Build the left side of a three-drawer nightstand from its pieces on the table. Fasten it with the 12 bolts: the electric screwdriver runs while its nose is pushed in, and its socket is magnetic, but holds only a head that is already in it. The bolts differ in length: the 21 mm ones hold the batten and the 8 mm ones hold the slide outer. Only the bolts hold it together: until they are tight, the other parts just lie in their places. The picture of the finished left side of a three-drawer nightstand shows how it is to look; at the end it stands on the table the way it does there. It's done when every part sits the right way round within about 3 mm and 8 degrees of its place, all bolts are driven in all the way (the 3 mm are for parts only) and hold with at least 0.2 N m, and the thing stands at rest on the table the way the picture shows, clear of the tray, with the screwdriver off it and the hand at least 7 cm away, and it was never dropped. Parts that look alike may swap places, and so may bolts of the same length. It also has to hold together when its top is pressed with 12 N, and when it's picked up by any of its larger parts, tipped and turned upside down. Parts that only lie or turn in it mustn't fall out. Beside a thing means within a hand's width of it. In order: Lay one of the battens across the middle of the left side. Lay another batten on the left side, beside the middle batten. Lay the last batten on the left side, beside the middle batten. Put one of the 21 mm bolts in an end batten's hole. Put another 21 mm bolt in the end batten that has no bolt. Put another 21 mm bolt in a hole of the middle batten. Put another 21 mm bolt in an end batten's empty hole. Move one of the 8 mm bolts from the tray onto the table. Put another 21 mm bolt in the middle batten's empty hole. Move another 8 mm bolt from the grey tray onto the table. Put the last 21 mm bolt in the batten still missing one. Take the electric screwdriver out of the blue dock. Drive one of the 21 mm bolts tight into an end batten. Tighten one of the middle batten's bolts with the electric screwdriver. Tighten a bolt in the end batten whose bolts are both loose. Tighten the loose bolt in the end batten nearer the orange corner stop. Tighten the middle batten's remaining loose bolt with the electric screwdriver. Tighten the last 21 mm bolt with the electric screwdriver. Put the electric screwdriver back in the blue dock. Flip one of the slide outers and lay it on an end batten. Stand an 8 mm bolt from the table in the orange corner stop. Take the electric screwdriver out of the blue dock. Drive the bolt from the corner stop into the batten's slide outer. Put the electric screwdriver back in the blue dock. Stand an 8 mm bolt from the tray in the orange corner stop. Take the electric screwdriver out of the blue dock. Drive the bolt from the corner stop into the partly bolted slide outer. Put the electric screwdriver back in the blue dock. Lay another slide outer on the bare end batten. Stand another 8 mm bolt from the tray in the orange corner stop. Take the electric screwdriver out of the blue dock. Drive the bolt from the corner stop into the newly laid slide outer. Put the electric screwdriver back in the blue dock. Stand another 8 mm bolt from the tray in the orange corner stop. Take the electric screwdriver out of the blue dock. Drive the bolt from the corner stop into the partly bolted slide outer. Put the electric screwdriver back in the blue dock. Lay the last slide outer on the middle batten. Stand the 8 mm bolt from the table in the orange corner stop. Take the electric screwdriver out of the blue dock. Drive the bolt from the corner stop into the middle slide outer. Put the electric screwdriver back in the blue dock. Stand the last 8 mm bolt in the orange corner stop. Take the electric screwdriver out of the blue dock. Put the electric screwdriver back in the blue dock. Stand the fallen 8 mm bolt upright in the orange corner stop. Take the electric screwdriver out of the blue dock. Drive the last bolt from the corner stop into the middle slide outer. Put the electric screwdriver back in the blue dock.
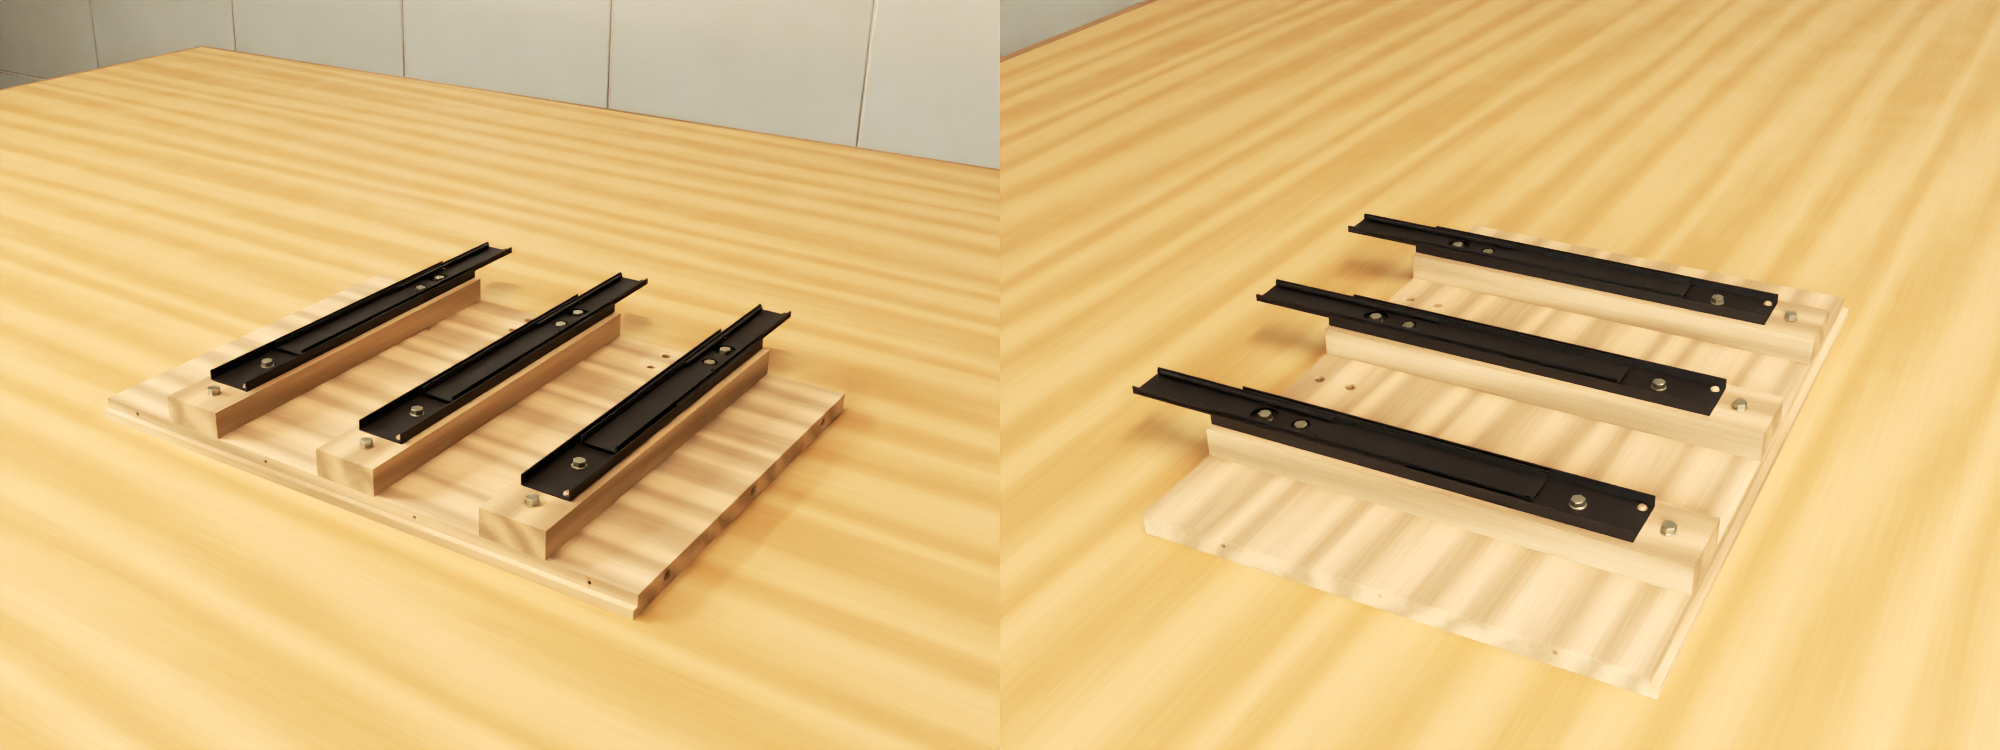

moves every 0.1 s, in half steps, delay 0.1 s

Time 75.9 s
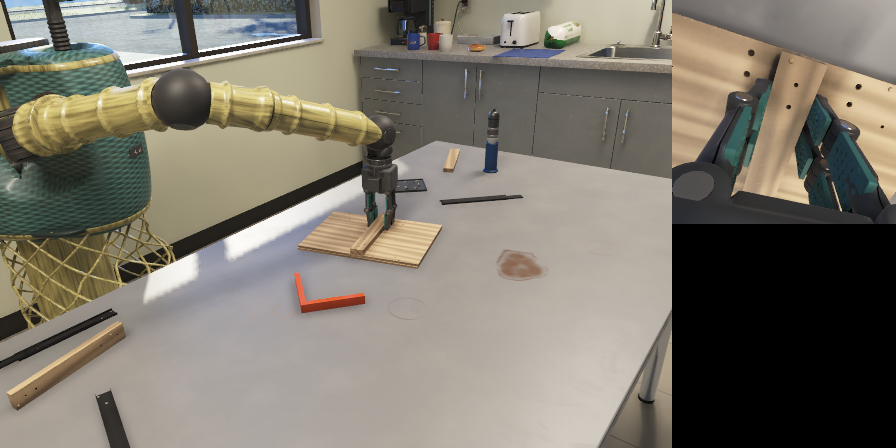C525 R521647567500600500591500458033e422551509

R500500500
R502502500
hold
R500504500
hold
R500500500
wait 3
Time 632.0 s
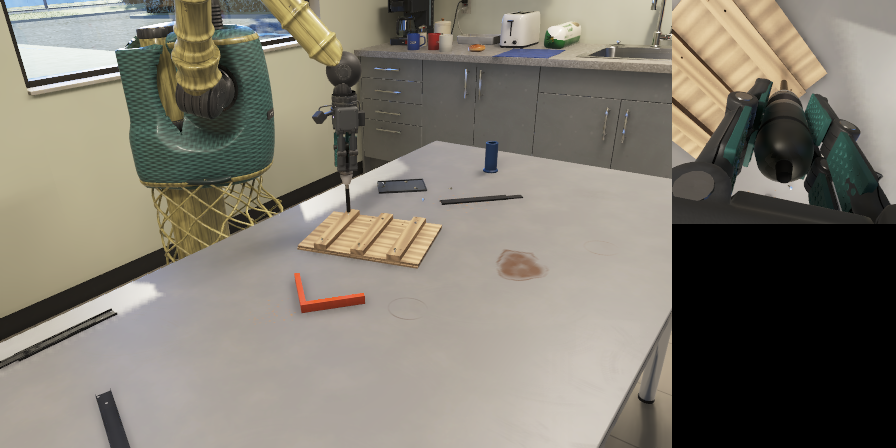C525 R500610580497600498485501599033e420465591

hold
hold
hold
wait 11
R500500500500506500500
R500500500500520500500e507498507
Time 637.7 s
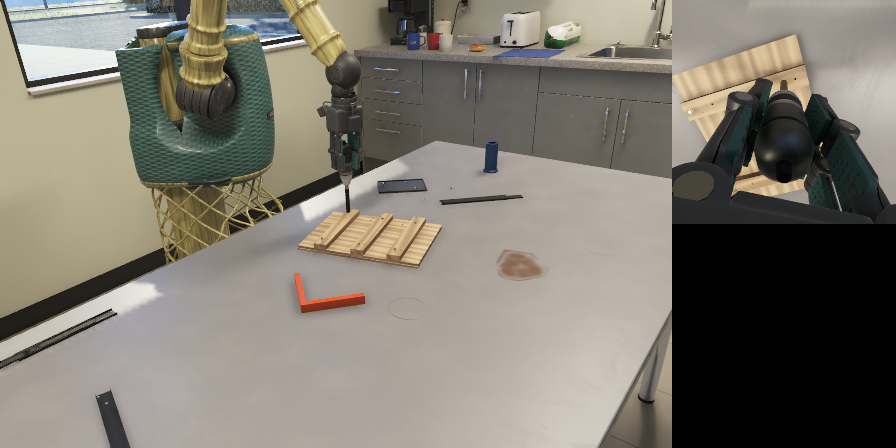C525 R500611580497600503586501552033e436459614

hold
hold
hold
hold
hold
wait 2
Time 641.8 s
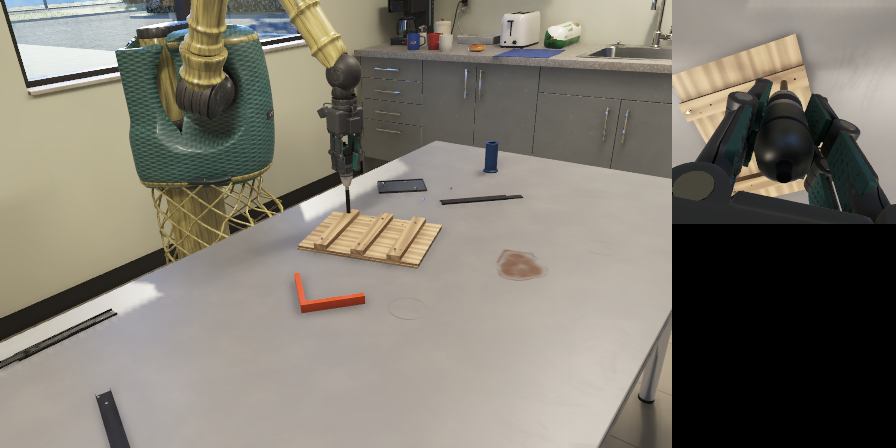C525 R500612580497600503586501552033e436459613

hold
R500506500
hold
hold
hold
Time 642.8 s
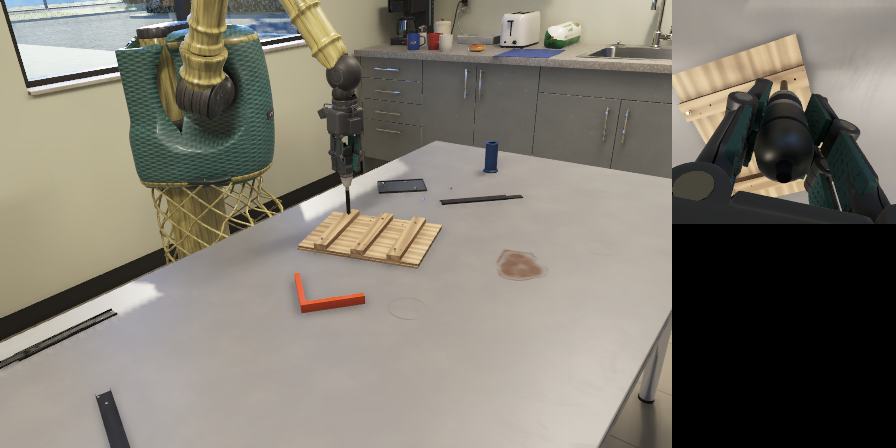C525 R500612580497600503586501552033e437459613

hold
R498506502
hold
R498504500
hold
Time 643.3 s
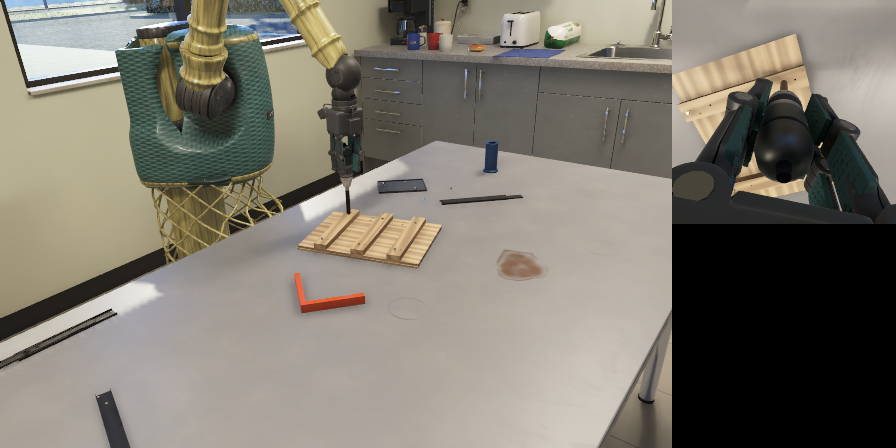C525 R500612580497600503586501552033e437459613

hold
R498506500
hold
R500506500
hold
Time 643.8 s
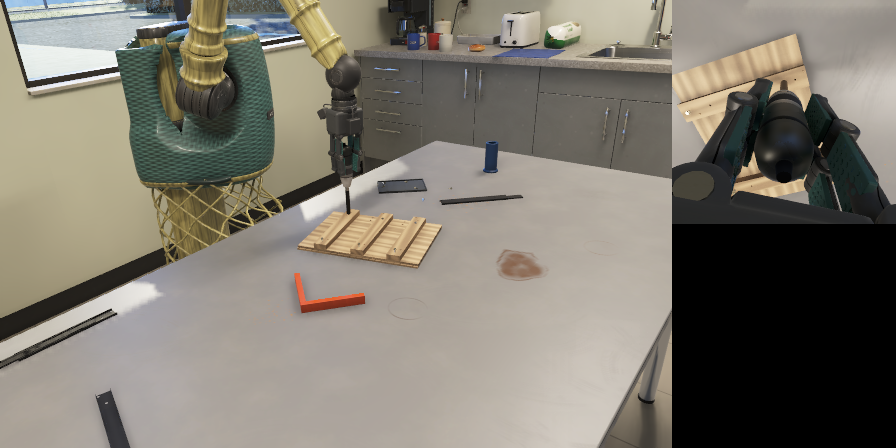C525 R500612580497600503586501552033e437459613

hold
hold
hold
R498506500
hold
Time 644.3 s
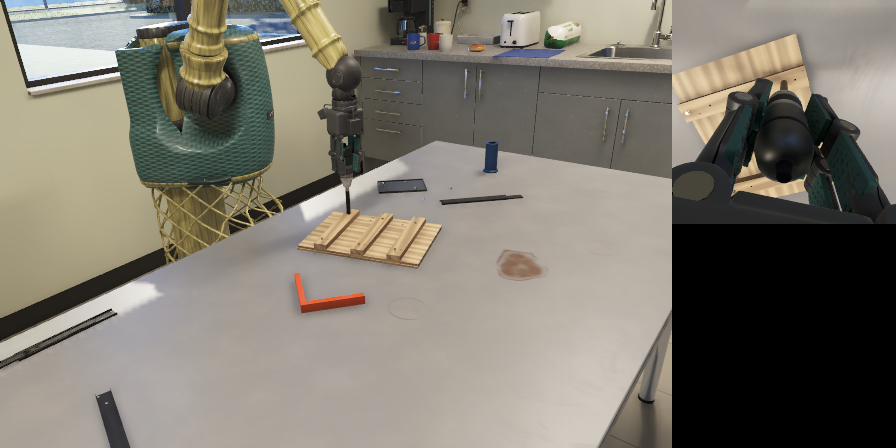C525 R500612580497600503586501552033e437459613

hold
R498504498
hold
hold
hold
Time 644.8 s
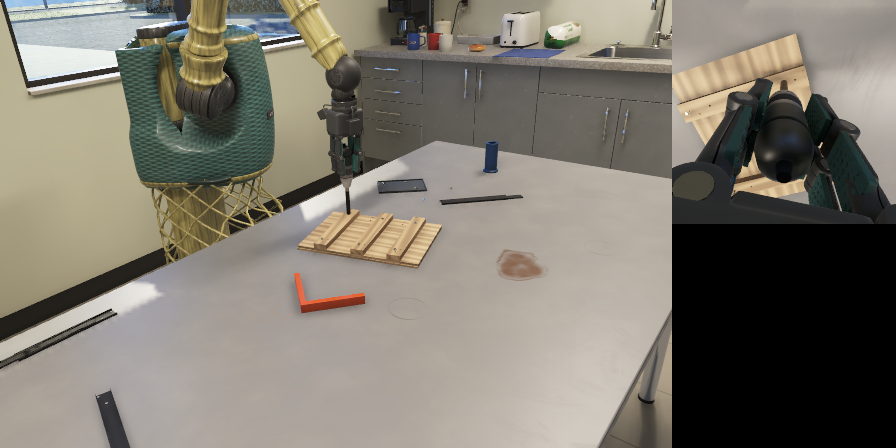C525 R500612580497600503586501552033e437460612

R500506500
hold
hold
hold
hold
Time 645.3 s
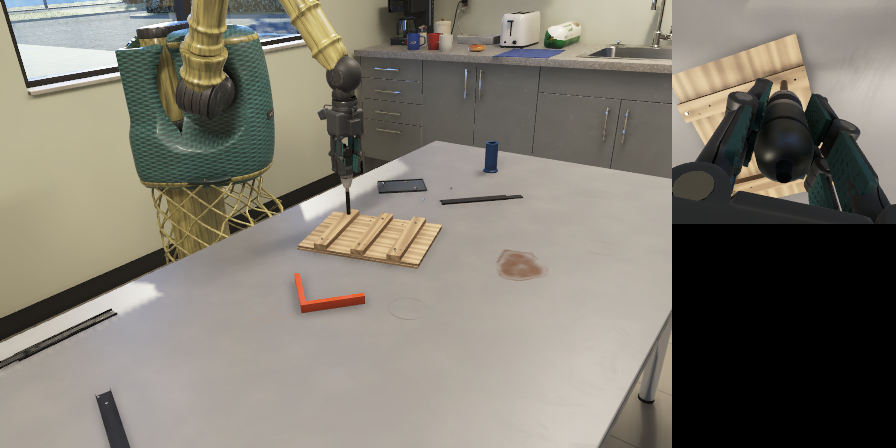C525 R500613580497600503586501552033e437460612

hold
hold
R500506500
hold
R500506500
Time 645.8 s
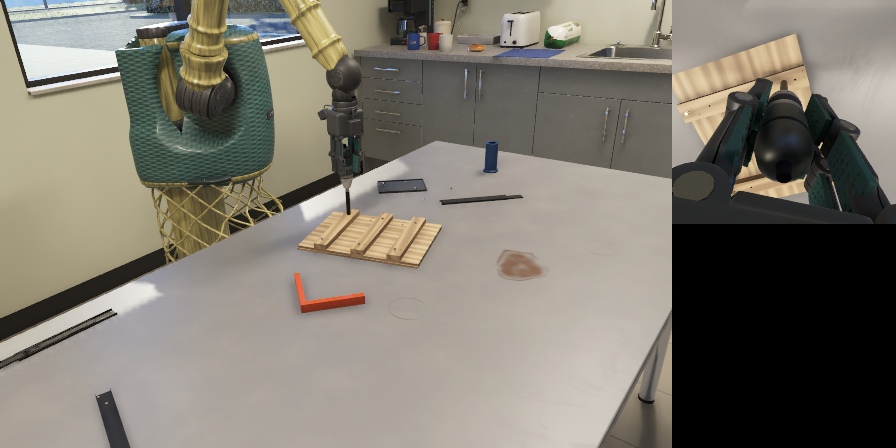C525 R500613580497600503586501552033e437460612

R498506500
hold
hold
R500506500
hold
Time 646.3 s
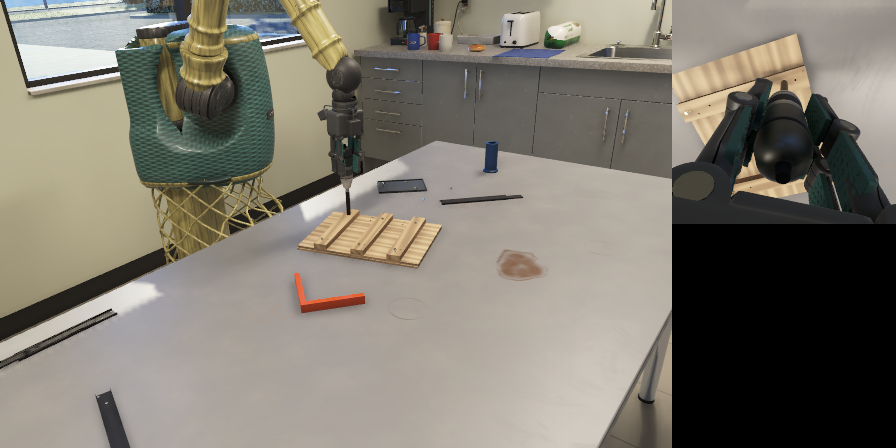C525 R500613580497600503585501552033e438460613

hold
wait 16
R498504500500498500500
R498500500500496500500
R500498500500494500500
R500498500
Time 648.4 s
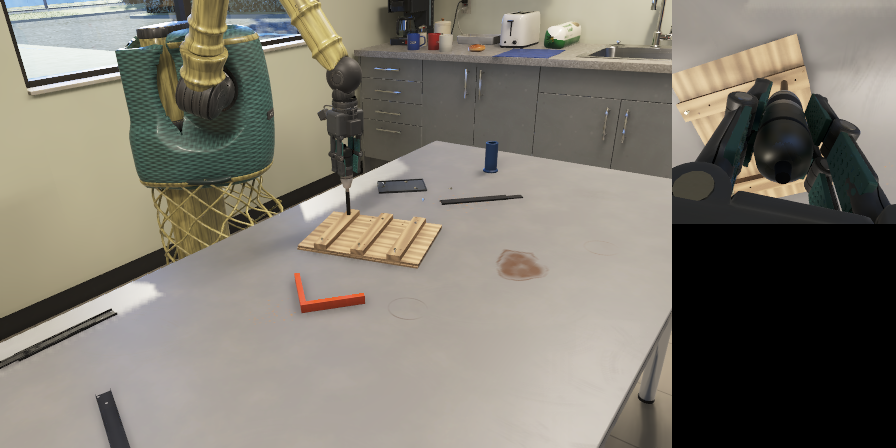C525 R500613580497600503585501553033e437460612

R500496500
R498492500
R498488502
R500484502
R502486502
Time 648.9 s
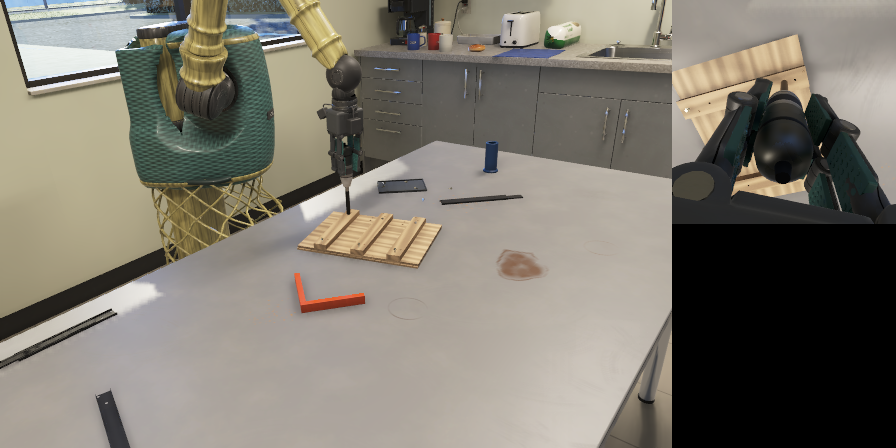C525 R500611580497600503584501554033e436459613

hold
hold
R500498500
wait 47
R500496500
R500492498
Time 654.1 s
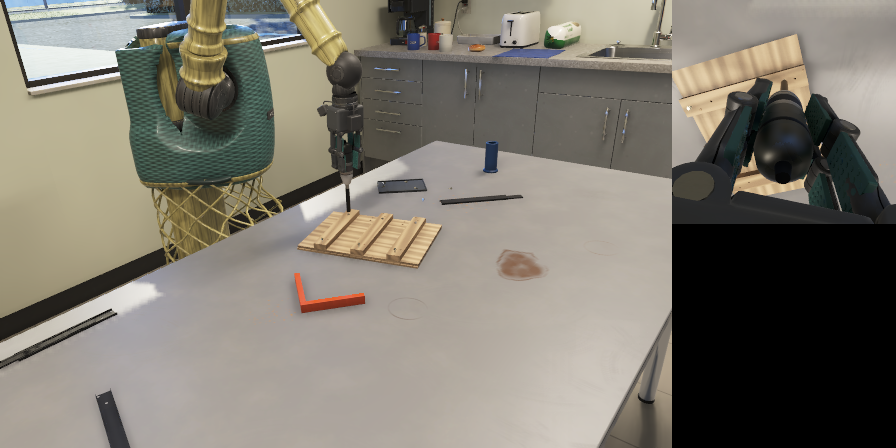C525 R500610580497600503584501554033e435459613

R501486496500504500500
R504480487500510500500
R509476477500516500500
R515474463500520500500
R521474450500526500500
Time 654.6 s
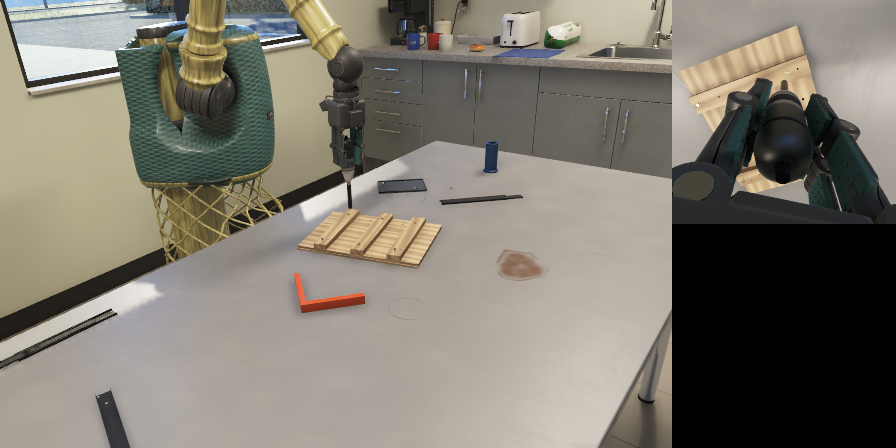C525 R502605574497600503590501544033e435458614

R527474437498532500500
R530476427498536500500
R532482417498538500500
R534488412500538500500e536526471
R536496412500538500500
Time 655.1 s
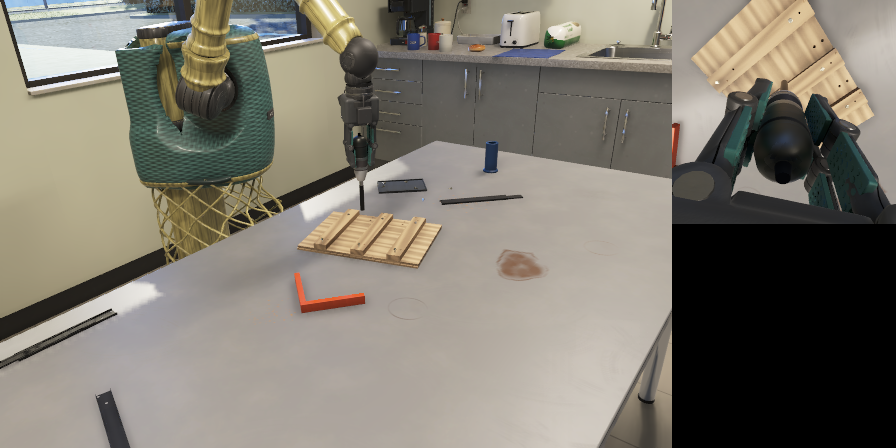C525 R511600553497600504599502512033e443463610

R534504414498538498500
R532512413498540498500
R528516413498540500500
R527520421498536500500
R527520435498532498500
